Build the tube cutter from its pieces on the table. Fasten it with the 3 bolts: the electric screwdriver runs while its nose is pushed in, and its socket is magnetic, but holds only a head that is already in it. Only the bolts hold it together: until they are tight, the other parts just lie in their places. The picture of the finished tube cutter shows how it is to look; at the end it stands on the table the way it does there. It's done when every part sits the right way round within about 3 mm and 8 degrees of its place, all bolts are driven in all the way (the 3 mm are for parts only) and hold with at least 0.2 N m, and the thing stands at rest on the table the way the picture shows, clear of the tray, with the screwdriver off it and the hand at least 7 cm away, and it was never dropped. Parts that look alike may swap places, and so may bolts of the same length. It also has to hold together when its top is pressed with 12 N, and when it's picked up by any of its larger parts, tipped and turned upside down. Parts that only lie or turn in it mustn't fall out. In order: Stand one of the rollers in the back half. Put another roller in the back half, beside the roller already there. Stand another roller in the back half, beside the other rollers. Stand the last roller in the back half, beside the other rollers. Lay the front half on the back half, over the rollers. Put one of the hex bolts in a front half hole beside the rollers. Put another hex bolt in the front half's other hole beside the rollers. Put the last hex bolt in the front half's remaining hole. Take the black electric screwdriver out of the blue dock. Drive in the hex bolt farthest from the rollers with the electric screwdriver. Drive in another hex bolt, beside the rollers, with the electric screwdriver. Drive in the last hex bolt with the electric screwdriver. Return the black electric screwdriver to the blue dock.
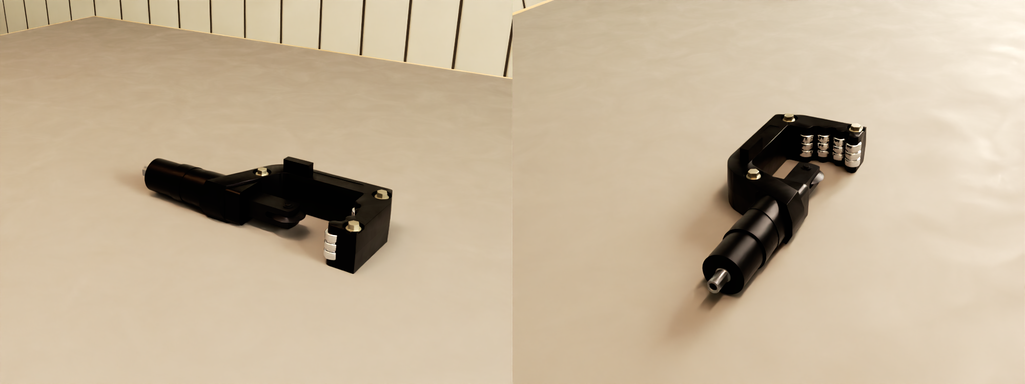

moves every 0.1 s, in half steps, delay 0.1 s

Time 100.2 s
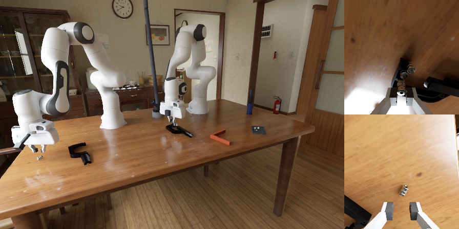C518 R341609443500600500400500502026e376471507 L501609536500600498575499434013e538466589

L500500500500500500500
hold
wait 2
L500500500500500500509
L501504498
L501508498
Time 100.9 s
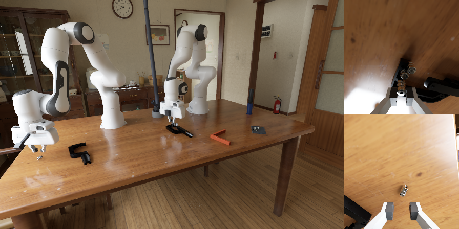C518 R341609443500600500400500502026e376471507 L501609536500600498575499434013e540466588

L500510500
L500512500
L500514500
L500512500
L500508500
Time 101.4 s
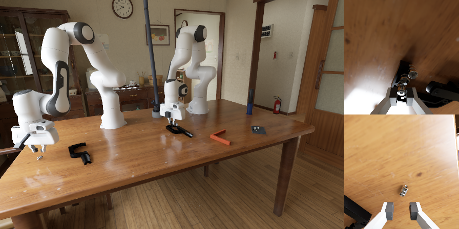C518 R341609443500600500400500502026e376471507 L501612536500600498575499434013e538467586

L502506501
hold
hold
hold
hold
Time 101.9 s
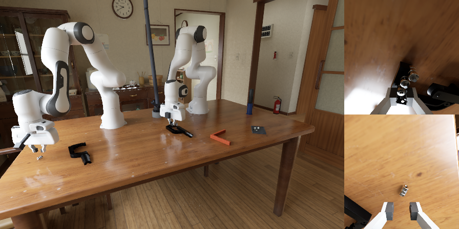C518 R341609443500600500400500502026e376471507 L501613536500600498575499434013e538468585

L500500500
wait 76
R500500500500502500500
R500502500500506500500
R498506499500514500500
R496514498500526500500
R494520499500538500500
